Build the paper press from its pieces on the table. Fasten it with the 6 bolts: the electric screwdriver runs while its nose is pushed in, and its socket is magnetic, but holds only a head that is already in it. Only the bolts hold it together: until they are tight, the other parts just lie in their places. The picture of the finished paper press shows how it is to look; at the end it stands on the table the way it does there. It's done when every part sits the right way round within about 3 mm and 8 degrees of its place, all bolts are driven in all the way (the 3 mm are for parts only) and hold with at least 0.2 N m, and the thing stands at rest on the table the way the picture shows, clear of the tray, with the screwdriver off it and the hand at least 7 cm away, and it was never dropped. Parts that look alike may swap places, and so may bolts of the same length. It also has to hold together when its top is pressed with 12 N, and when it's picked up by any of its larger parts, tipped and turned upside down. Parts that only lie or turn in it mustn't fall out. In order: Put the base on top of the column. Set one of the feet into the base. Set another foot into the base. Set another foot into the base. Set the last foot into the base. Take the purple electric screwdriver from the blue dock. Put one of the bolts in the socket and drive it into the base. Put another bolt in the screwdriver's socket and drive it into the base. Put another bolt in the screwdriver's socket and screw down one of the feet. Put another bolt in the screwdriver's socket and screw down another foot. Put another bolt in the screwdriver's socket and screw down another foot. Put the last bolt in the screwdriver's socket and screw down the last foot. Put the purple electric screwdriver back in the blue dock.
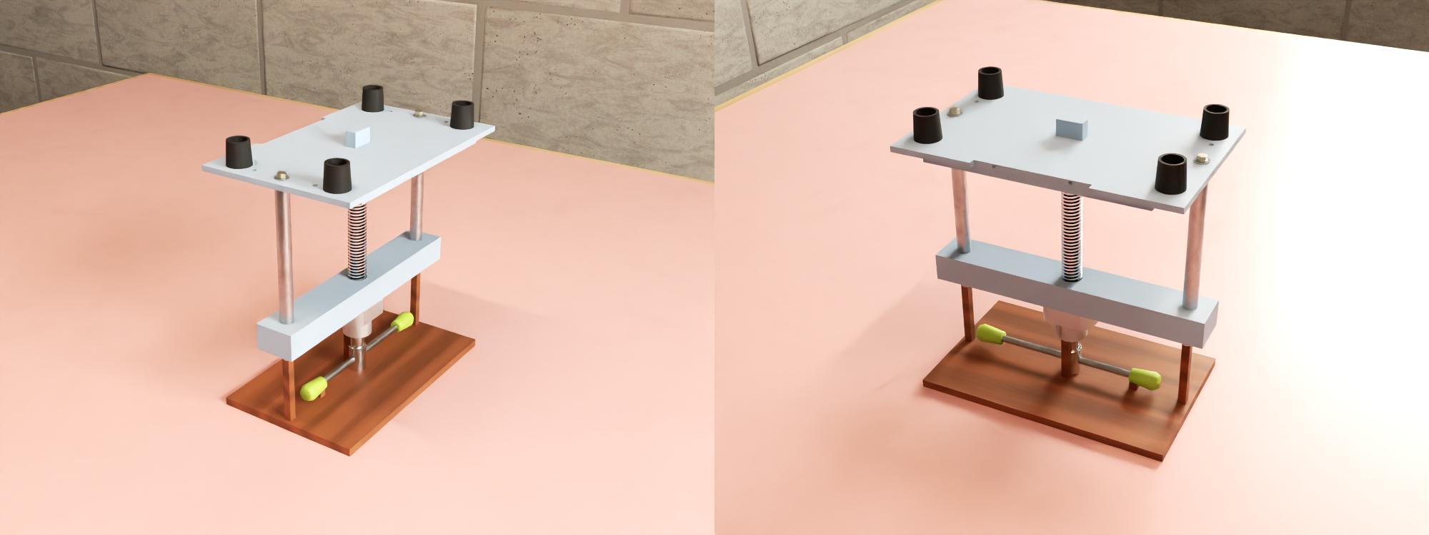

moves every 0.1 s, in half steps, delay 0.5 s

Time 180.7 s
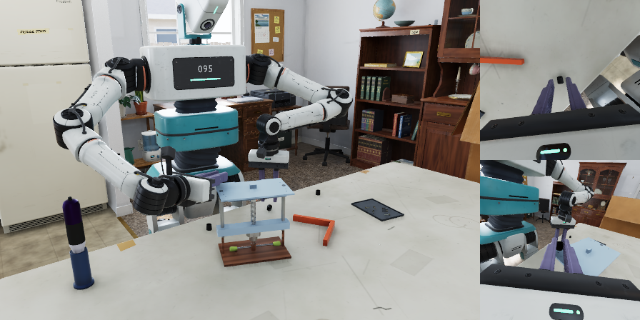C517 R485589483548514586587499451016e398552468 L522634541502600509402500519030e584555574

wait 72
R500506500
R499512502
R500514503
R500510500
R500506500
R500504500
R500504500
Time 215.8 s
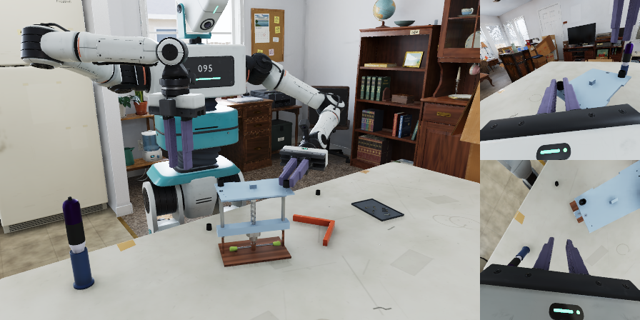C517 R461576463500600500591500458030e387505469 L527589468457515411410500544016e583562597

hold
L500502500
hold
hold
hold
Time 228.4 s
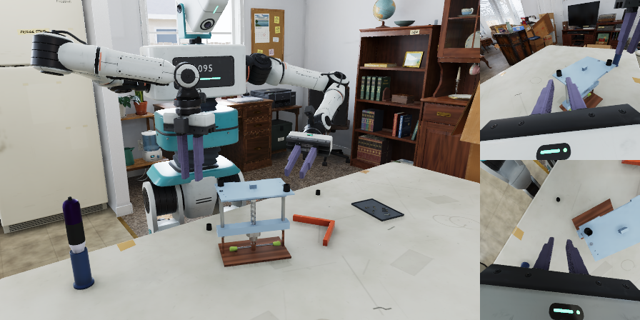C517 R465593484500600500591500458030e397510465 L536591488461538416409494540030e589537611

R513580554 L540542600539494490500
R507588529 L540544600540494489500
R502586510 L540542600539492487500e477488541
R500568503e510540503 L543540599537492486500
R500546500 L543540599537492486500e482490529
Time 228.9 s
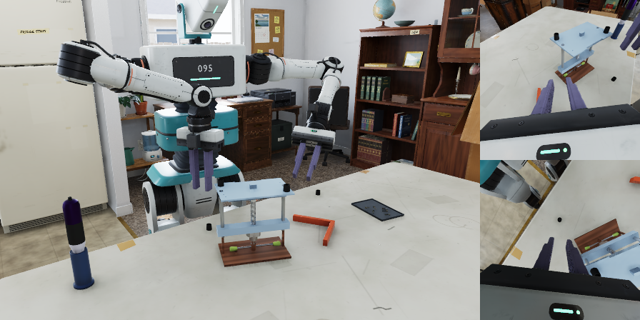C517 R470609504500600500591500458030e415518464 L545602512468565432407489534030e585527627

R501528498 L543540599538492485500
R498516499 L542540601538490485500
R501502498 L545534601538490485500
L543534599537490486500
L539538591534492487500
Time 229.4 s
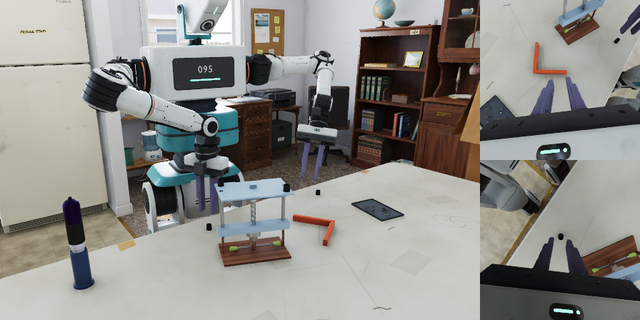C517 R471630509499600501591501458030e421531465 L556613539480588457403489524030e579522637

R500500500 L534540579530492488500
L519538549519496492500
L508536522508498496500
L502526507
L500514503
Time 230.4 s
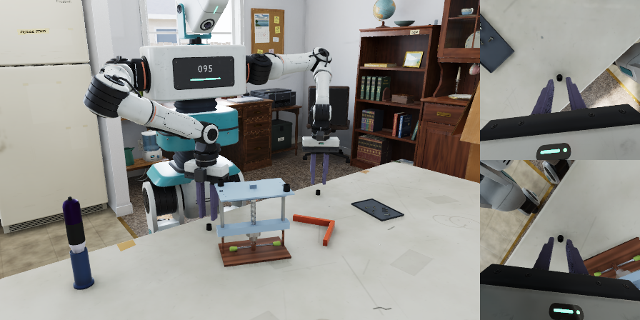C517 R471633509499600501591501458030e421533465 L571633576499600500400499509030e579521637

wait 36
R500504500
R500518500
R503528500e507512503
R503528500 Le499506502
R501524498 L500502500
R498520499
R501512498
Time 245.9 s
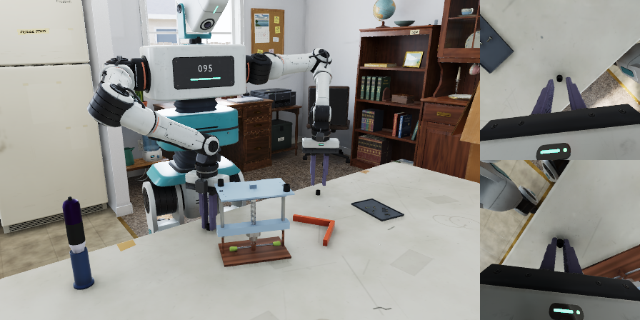C517 R472642509499600501591501458016e423538466 L571633576499600500400499509030e579522638

R500404500500516500500
R500400500502520501500
R500398500502522501500
R501396498500524503500e483436505
R501396498500524503500
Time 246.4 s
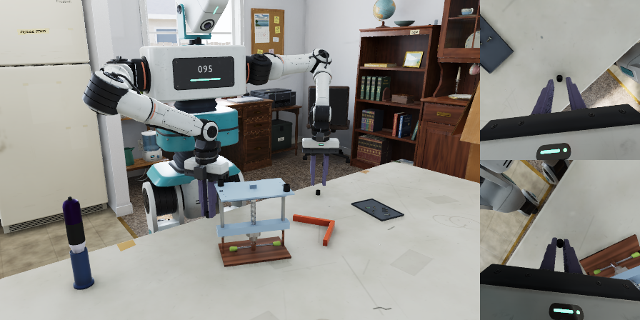C517 R472626509500600500589500454016e420528464 L571633576499600500400499509030e578523638

R503398493500524500500
R509404476500526500500
R515418453502530501500
R525446428502530501500e479476504
R532472410500526500500
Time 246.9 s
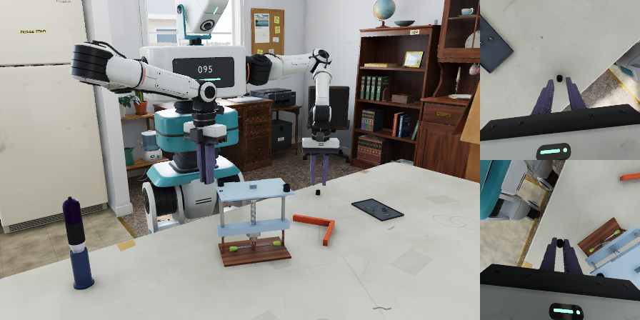C517 R472598509500600501577501436016e415511465 L571633576499600500400499509030e578522638

R534494401500524500500
R531508402499524502500
R533518403497524500500
R533526406498522499500
R531532412498522499500
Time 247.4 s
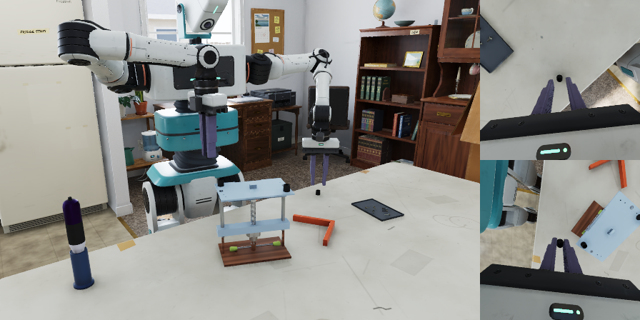C517 R477579495500600502558501419016e408503466 L571633576499600500400499509030e579522637

R525536425497518500500
R516538451496512499500
R509534476
R505522491498502499500
R501514498
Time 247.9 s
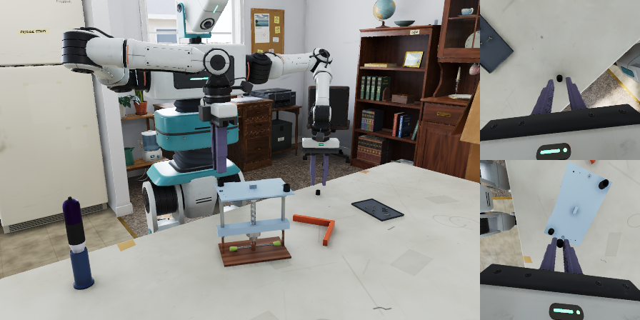C517 R486584469500600503539502408016e412509465 L571633576499600500400499509030e579522637

hold
hold
hold
hold
hold
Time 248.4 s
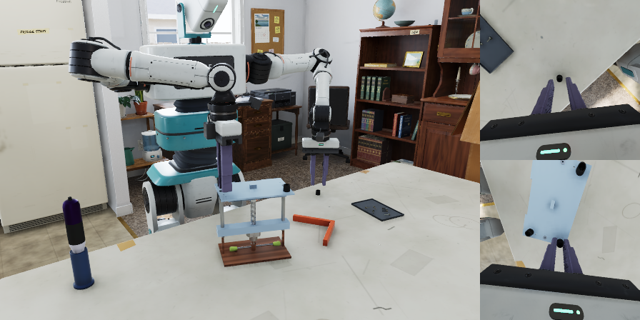C517 R488591462500600501534501406016e415513465 L571633576499600500400499509030e579522637

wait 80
R500502500e502494501
R502508501
R500512503
R499512502
R500508500
R500506500
R500504500
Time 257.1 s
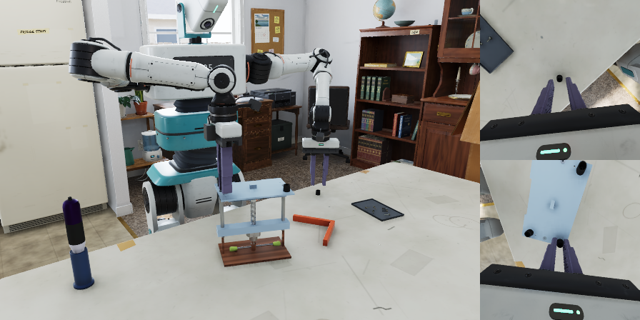C517 R488592462500600501534501406016e415513465 L571633576499600500400499509030e579522637

hold
R498502499
hold
hold
hold
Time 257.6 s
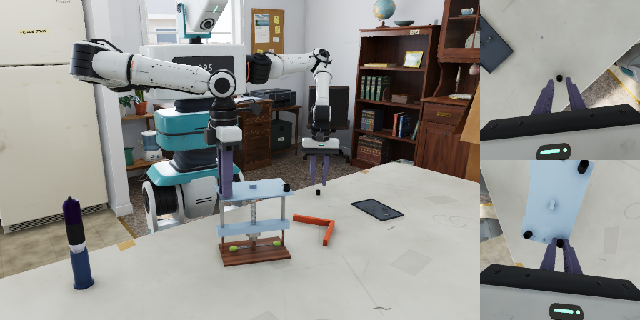C517 R489595463500600501534501406016e415514464 L571633576499600500400499509030e579522638

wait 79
L500512500
L500528500
L498532499
L500526497
L500518500
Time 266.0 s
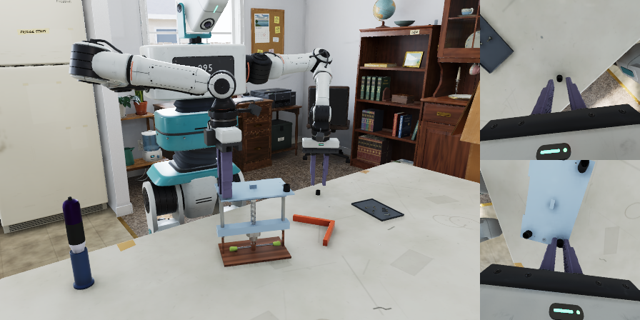C517 R488595463500600501534501406016e415514464 L571633576499600500400499509030e579522638

L502514501
L500510500
L500506500
L500504500
L501502498
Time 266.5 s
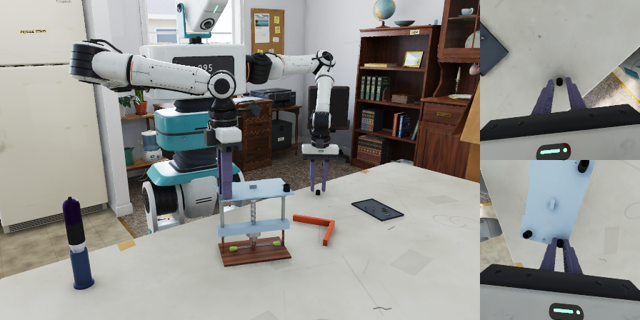C517 R488595463500600501534501406016e415514464 L571640576499600500400499509030e581524633

L501502498
hold
hold
L500500500500500500470
hold
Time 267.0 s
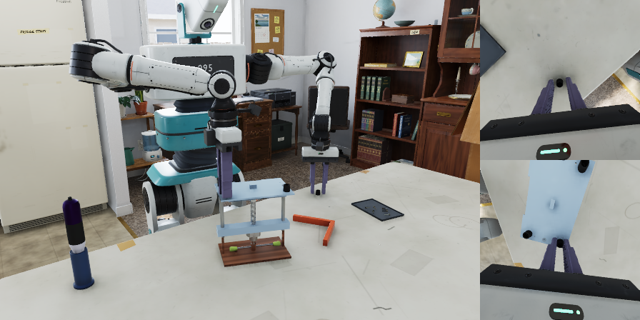C517 R488595463500600501534501406016e415514464 L571641576499600500400499509030e582525632

hold
hold
hold
hold
hold
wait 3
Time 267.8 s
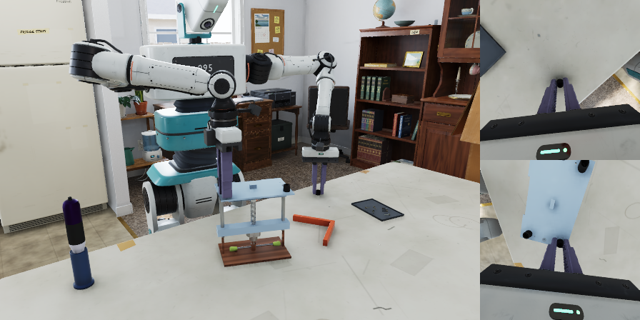C517 R488595463500600501534501406016e415514464 L571642576499600500400499509016e582525632

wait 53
R500500500500500500514
hold
hold
hold
hold
hold
R500492500 L500488500
R500472500 L500466500
R493450499500502500500 L495446493500498500500
R476440501500506500500 L488434477500492500500
R453444501500512500500 L476434457502484501500
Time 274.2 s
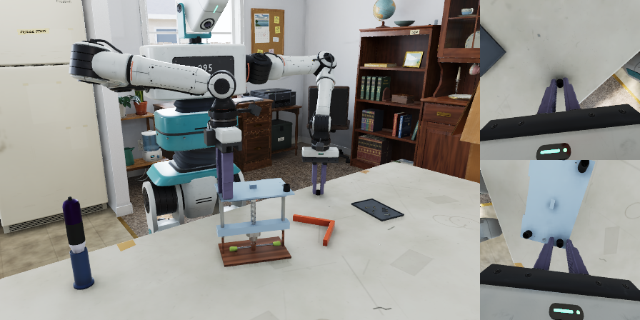C517 R488595463500600501534501406030e415514464 L571642576499600500400499509016e582525632

R428460500500520500500 L466440437502478501500
R416472502500522500500 L459448423501474498500
R419480504500522500500 L456450421501472498500
R435486504500520500500e436490512 L455450422500472500500
R453490503502514501500 L458450422499472502500
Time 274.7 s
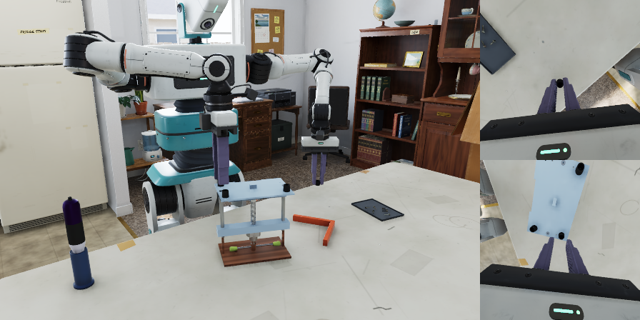C517 R483582463501600501529501404030e409508465 L569627571499600500400499503016e580522636

R470492502502508501500 L459450420499470502500
R483496499 L458452419500470500500e522510397
R490498500500502503500 L456454418500472500500
L457458416500472500500
R500500500500500500500 L456462415500472500500
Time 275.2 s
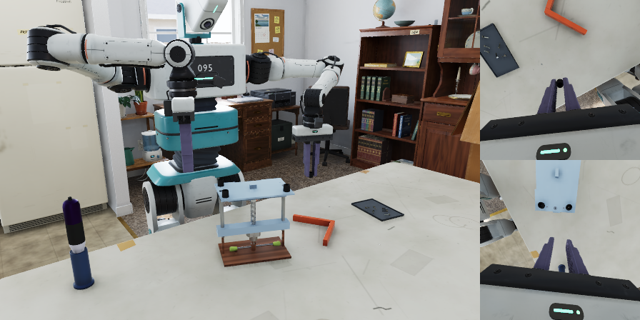C517 R464577463502600500511500401030e389505468 L557613550500600500403500477016e589530616

L456462415499470502500e490492392
Re499500502 L453464415499470502500
L454466414500472500500e474490399
L453468412498472499500
L453474415497472500500
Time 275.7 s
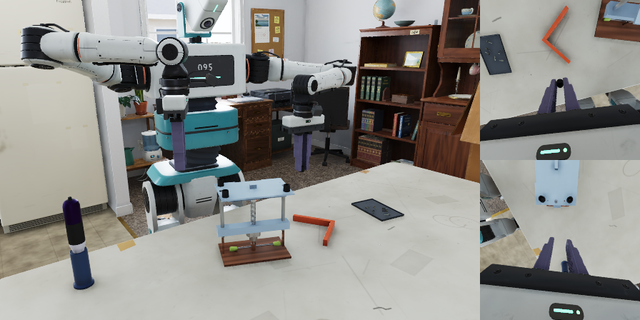C517 R462576463501600500509500400030e387505468 L546601527500600501413500451016e591532586

L454472414497472500500
L456476421499474502500
L463486434497480500500
L478506457498486499500
L490518477
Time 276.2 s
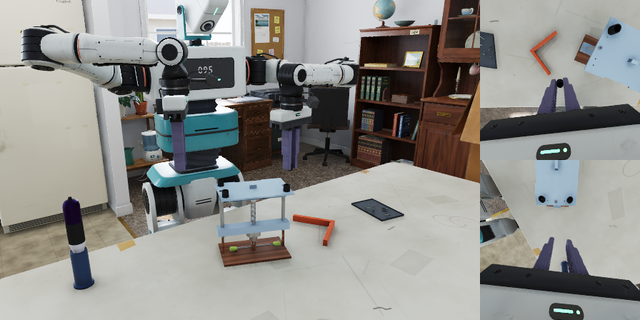C517 R462576463501600500509500400030e387506469 L533592504500600500429500429016e583529558

L496518492499498502500
L500510500
L502504501
hold
hold
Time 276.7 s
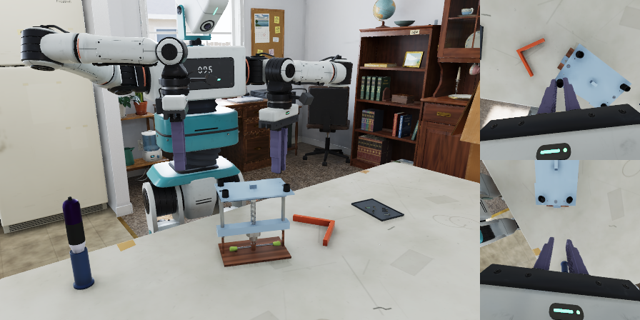C517 R462576463501600500509500400030e387506469 L525591489500600500442500419016e574528544

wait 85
L500504500
L500508500
L500512500
L500510500
L498508499
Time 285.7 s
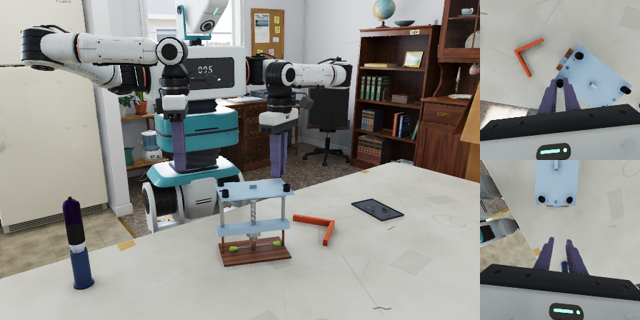C517 R462576463501600500509500400030e387506469 L525592489499600500442499418016e575529545

L498506499
L499504502
hold
L500502500
hold
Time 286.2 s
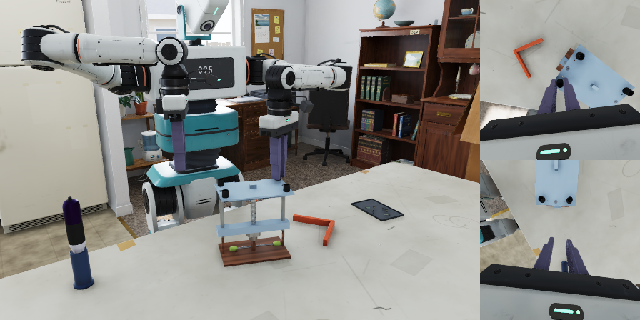C517 R462576463501600500509500400030e387506469 L525594489499600500442499418016e574530545

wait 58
L500502500500500500515
L500502500500500500514
hold
hold
hold
hold
L500488500
L502466501
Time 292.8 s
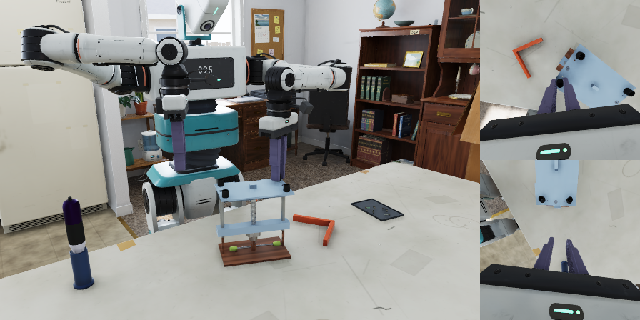C517 R462576463501600500509500400030e387506469 L524595489499600500442499418016e574530545

L502446501
L500434500
L500438500
L500452500
L500468500
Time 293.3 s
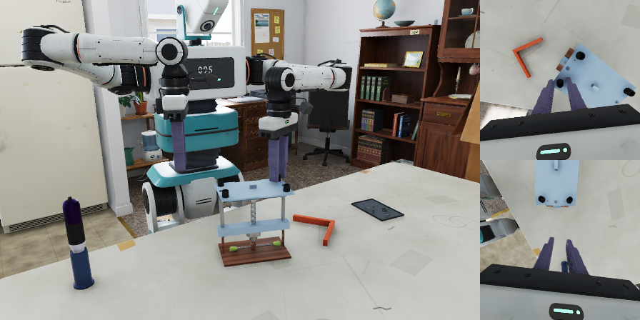C517 R462576463501600500509500400030e387506469 L524593489499600500442499418030e574529545

L498482499
L500490500
hold
L500500500
hold
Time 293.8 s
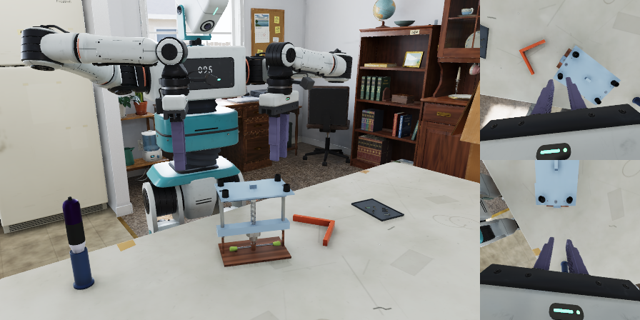C517 R462576463501600500509500400030e387506469 L525578489499600500442499418030e574522544

hold
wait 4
R497500500 L498500499 B499500496
R490500500500502500500 L494500495500502500500 B498500488
R480500499500506500500 L483500489500504500500 B497500478
R470500499500508500500 L477500484498506499500 B495500469
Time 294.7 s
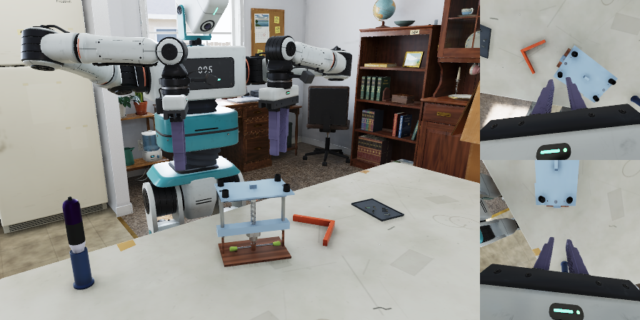C517 R462576463501600500509500400030e387506469 L525576489499600500442499418030e574521544

R467500500500508500500 L473500482498508499500 B493500461
R469500502500508500500 L472498485500508500500 B492500453
R469500503500506500500 L473498487500508500500 B491501445
R470500503500506500500 L475500487500508500500 B490501438
R474500506500506500500 L477500492500506500500 B489501433
R476498508500506500500 L478500494498506499500 B488501428
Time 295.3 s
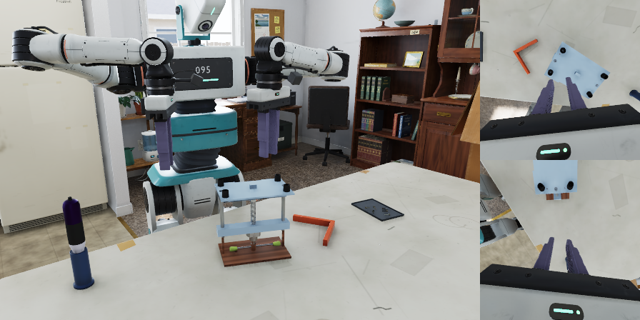C517 R448576465501600500497500400030e371507479 L513576483499600500433499425030e565521532

R480500507500506500500 L480500496 B487501425
R485500507 L482500498500504500500 B487501422
R488500507500502500500 L488500498500504500500 B487501420
R493500504500502500500 L492500500 B487501419
R495500503 L494498499 B487501420
